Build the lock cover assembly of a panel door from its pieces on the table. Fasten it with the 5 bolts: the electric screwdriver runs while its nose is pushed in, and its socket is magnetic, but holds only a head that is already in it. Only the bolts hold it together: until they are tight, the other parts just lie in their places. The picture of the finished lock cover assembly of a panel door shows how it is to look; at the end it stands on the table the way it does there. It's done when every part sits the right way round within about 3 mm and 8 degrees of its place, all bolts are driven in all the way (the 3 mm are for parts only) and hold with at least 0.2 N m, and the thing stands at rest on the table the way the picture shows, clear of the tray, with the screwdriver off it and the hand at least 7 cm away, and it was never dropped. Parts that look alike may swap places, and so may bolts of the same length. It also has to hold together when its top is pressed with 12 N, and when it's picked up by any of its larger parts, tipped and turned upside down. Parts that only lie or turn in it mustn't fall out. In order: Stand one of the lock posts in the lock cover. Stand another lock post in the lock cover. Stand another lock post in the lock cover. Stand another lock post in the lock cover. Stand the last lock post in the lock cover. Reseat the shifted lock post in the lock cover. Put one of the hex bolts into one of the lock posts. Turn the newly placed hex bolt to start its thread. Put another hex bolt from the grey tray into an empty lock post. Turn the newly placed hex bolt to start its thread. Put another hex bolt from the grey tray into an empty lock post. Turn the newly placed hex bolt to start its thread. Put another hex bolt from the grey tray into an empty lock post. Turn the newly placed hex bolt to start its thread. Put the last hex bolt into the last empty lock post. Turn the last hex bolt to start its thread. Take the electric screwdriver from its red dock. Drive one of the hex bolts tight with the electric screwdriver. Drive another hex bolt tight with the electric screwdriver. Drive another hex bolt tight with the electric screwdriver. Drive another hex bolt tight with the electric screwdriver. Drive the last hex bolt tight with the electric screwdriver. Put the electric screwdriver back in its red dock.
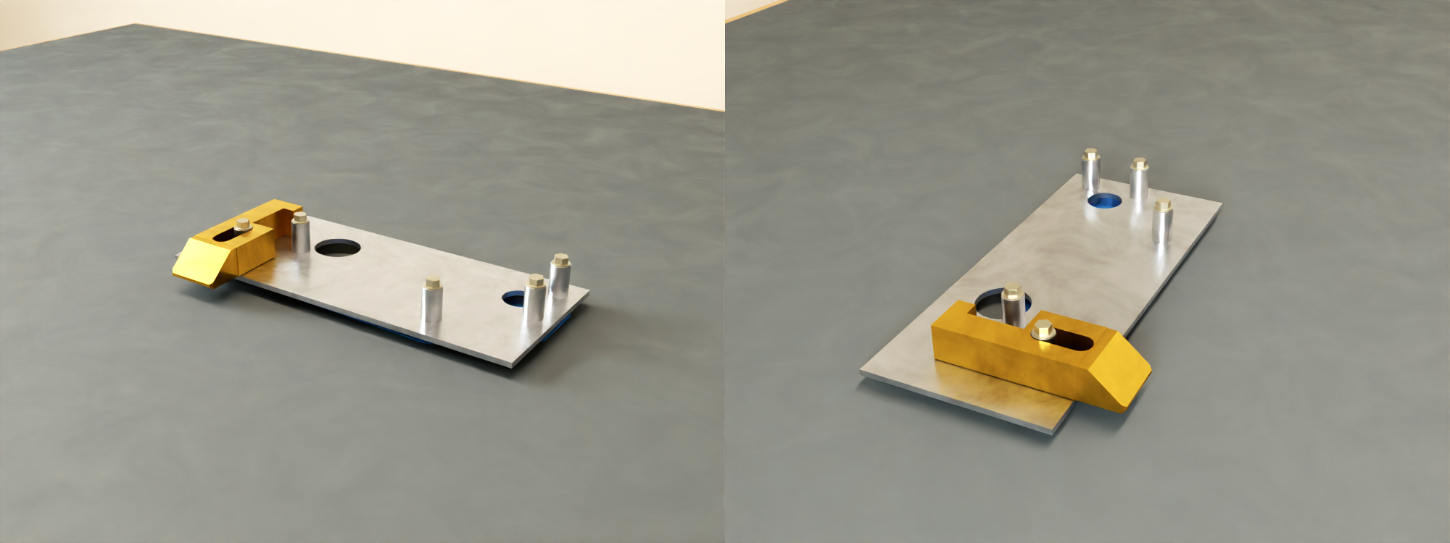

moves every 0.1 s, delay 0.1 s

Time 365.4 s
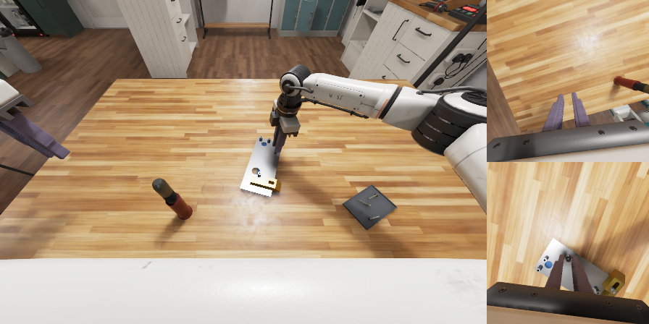C555 R532621353499600501524502403020e585543300 L388576310501600501599499486020e363534245 E500555

R500500500500451500500
R500500501500451500500
R500500500500451500500
R500500500500457500500
R500499500500467500500
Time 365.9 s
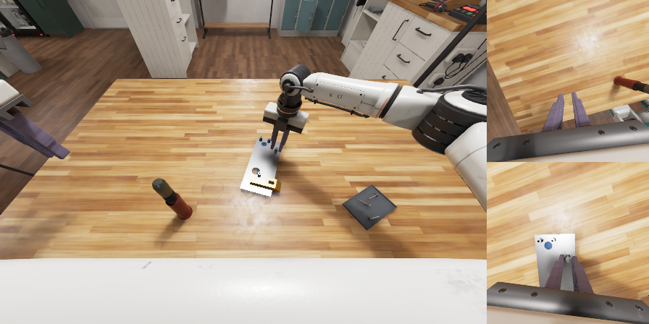C555 R532621353499600501593502463020e585542300 L388576310501600501599499486020e363534245 E500555

R500499500500479500500
R500500500
hold
R500500500500500500500
R500500500500500500487
hold
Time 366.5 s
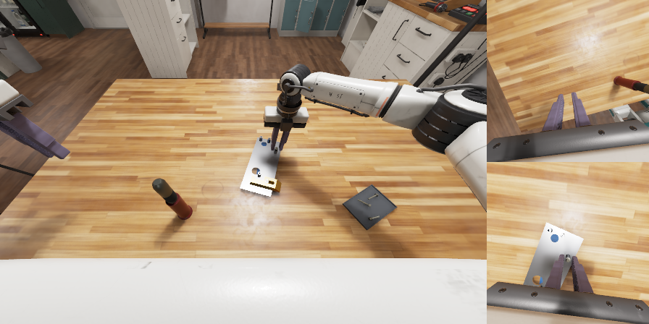C555 R532621353499600500600501497020e585542300 L388576310501600501599499486020e363534245 E500555

hold
hold
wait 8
R500501500500500499500
hold
R500502501500500499500
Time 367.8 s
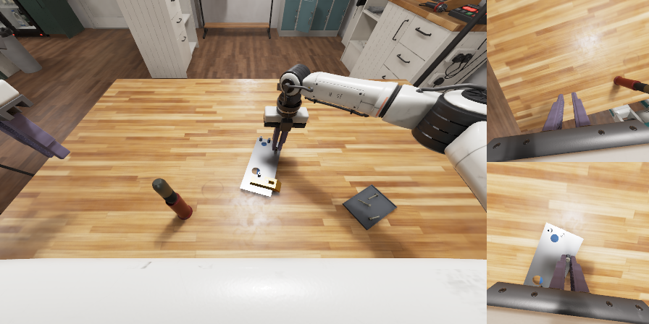C555 R532621353499600500600501496011e584542300 L388576310501600501599499486020e363534245 E500555

R500503500
R500504500500505500500
R500504500500515500500
R500504500500528500500
R500504500500540500500e501499500
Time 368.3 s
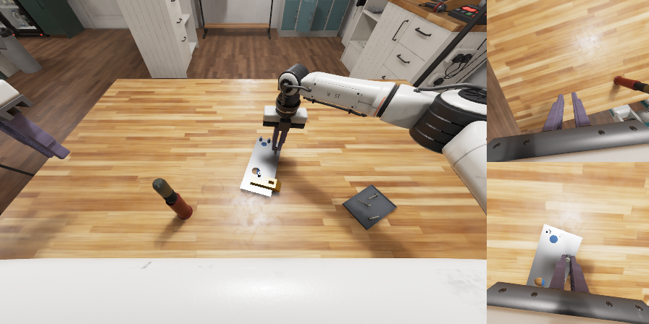C555 R532621353500600500599500486010e584542301 L388576310501600501599499486020e363534245 E500555

R501503499500547500500
R501503499500549500500
R500503499500549500500
R500503499500549500500
R500503499500549500500
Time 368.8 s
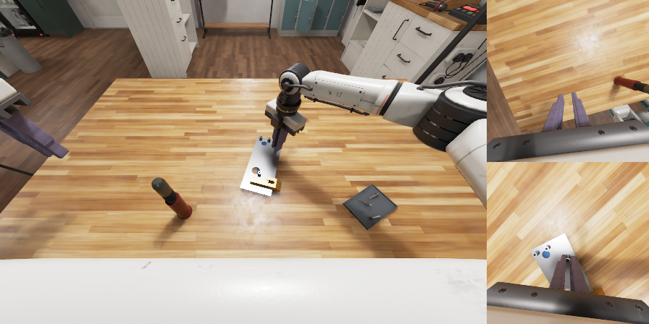C555 R532620353500600501554501416010e584541301 L388575310501600501599499486020e363534245 E500555

R500503499499549501500
R500503499499549501500
R499503499500550500500
R499503499500550500500
R499503499500549501500
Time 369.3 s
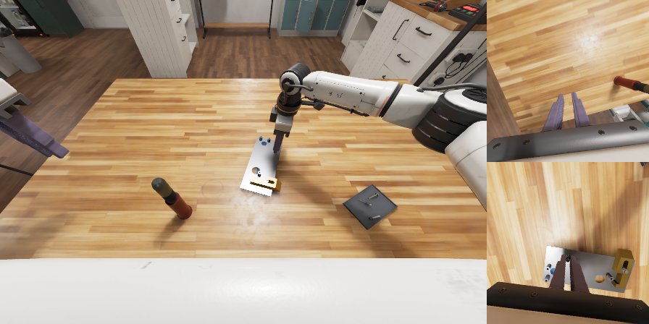C555 R532620353500600501463501407011e585542300 L388575310501600501599499486020e363534245 E500555

R500503500500549501500
R500503500500549500500
R500503500500549500500
R500503500500549500500
R500503500500549500500
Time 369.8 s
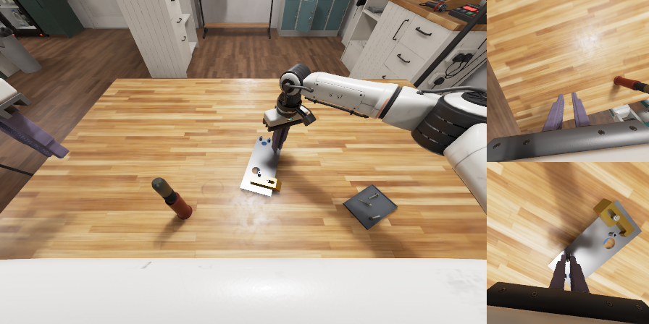C555 R531620352500600501403500474011e585543300 L388575310501600501599499486020e363534245 E500555

R500503500500549500500
R500503500500549500500
R500503500500550500500
R500503500500550500500
R500503500500549500500
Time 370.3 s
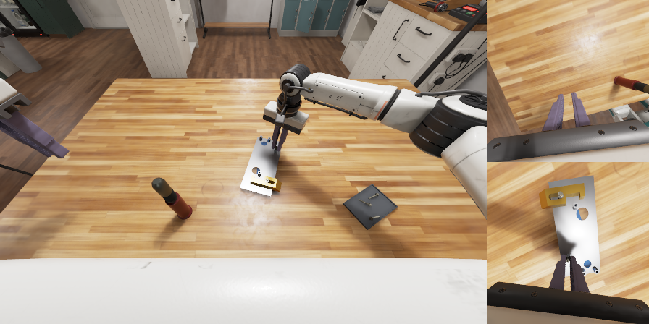C555 R531620353500600501422499563011e585545300 L388575310501600501599499486020e363534245 E500555

R500503499500549500500
R500503499500549500500
R499503499499543500500
R499503499499533500500
R499501499500521501500
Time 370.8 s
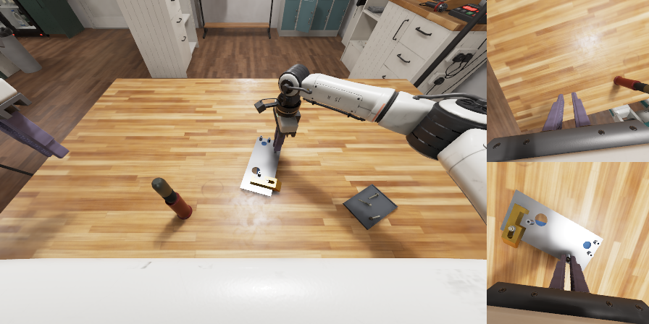C555 R531620353500600501501499600011e584546300 L388575310501600501599499486020e363534245 E500555

R499499499500510501500
R499498499
hold
hold
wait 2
R500498499500500500514
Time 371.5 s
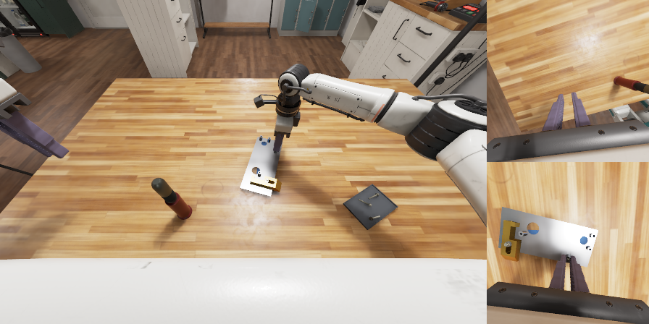C555 R531620352500600501521499598011e585546299 L388575310501600500599499486020e363534245 E500555

R500498499500500500509
hold
hold
hold
hold
hold
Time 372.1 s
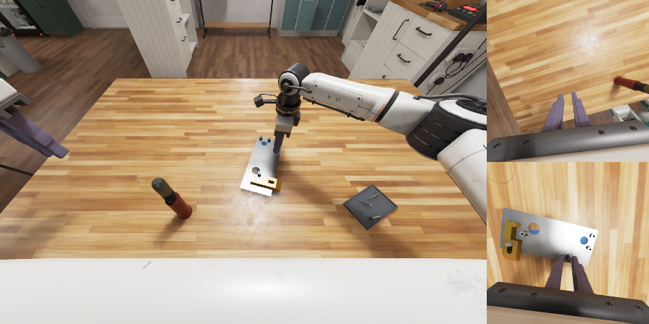C555 R531620352500600501521499598020e585546299 L388575310501600501599499486020e363534245 E500555

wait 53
R500499501
R500496501
R501492500500499501500
R503488499
R509486496500499502500
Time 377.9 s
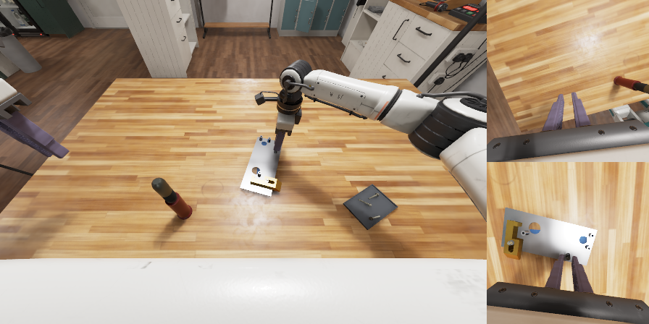C555 R532617352500600501520499598020e585545299 L388575310501600501599499486020e363534245 E500555

R516485491501497505500
R525486486501495507500
R533490481501493509500
R539494478500492511500
R543498476500491512500e548499459
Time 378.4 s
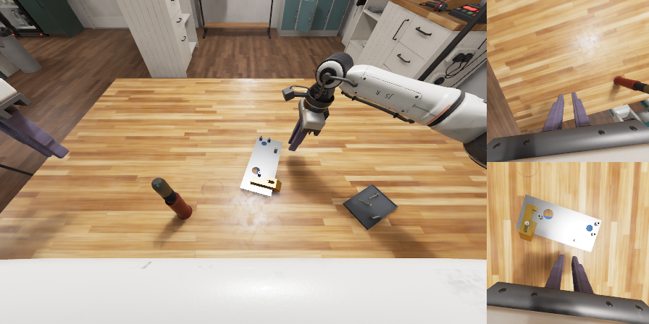C555 R545610345487599503511499599020e603543291 L388575310501600501599499486020e363534245 E500555

R544501474500491512500
R544502474500491512500
R544502474499491512500
R544502474498491512500
R543504474498491512500
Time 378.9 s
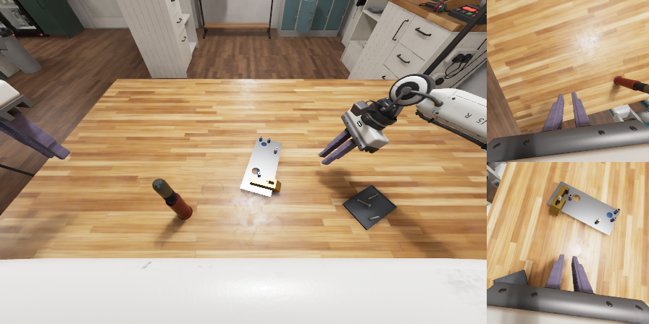C555 R570612331465594499494499600020e625544266 L388576310501600500599499486020e363534245 E500555

R544505473498491512500
R545506473498490511500
R545507473497490511500
R544509474497491511500
R543512475497491511500
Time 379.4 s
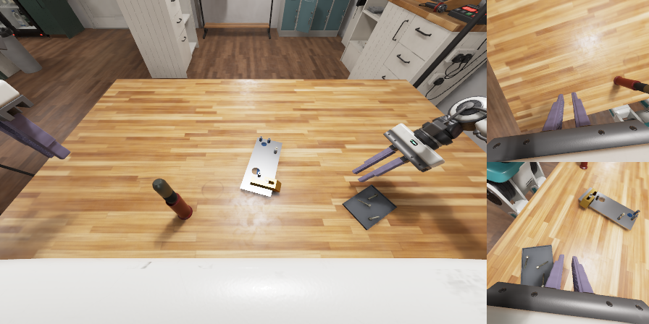C555 R595615316446583487477500597020e632543251 L388576310501600501599499486020e363534245 E500555

R536514479497492510500
R526515484497493508500
R517514489498494505500
R510511494498497502500
R504506497499499500500
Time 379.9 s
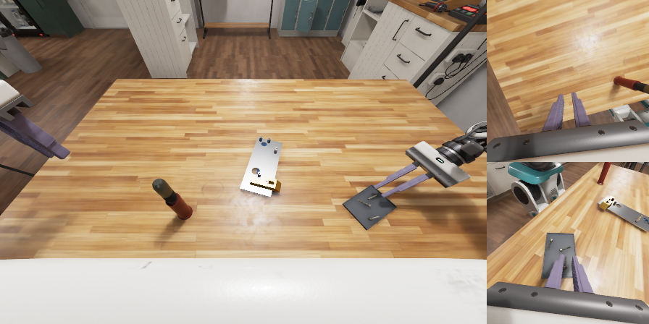C555 R610622306436573476465500594020e630548255 L388576310501600501599499486020e363534245 E500555

R501503499500499500500
hold
hold
hold
hold
hold
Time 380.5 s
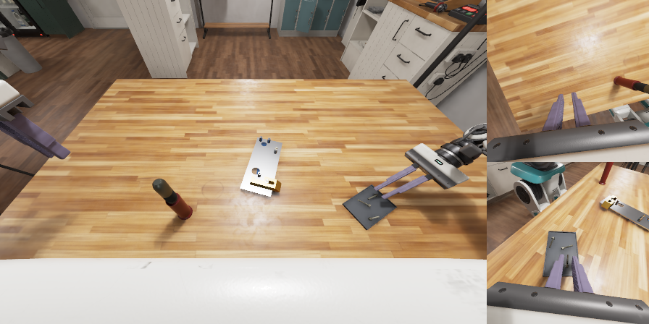C555 R611623306436572475464500593020e629550256 L388576310501600501599499486020e363534245 E500555

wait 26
R500503500
R499506500
R499509500
R500510500499500501500
R500508500
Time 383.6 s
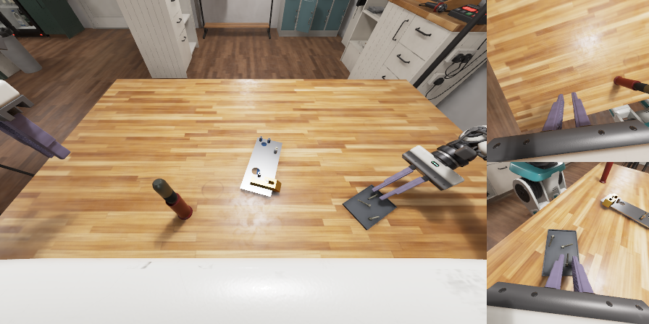C555 R611626306435572475464500593020e629551257 L388576310501600501599499486020e363534245 E500555

R500505500
hold
hold
R500500500500500499487
hold
hold
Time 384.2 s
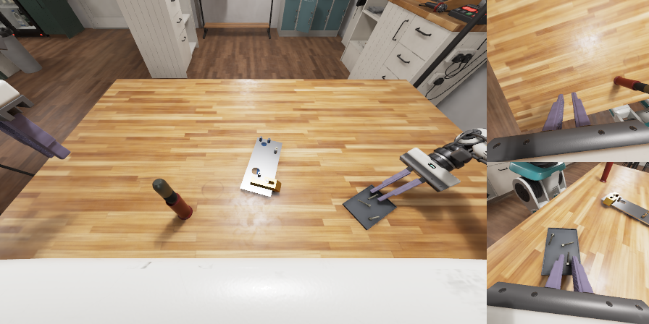C555 R611628306435572475464501593020e628552258 L388576310501600501599499486020e363534245 E500555

hold
hold
hold
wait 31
R499498500
R499495501501499499500
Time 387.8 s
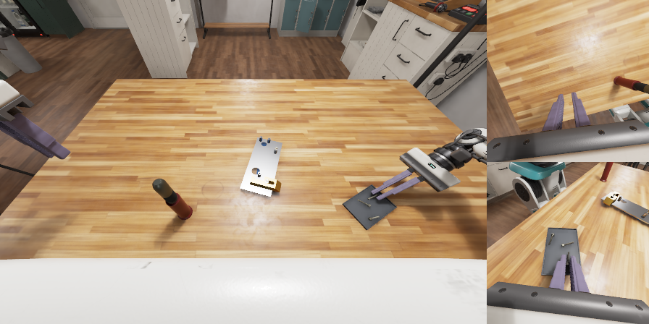C555 R611628306436572475464501593011e628552258 L388576310501600501599499486020e363534245 E500555

R495489503502498497500
R488484507502497494500
R481482512504495491500
R475481518505493489500
R471483521506492487500
